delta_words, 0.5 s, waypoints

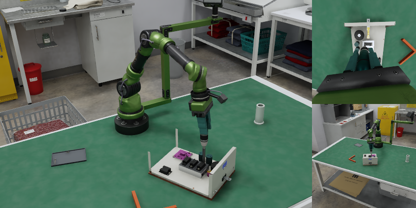R 155 693 1129, 14 99 -7, -44 0 -90, 30. Camera 905, -2 46 89, 100 4 0

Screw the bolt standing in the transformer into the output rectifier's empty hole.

R down 1 close 10
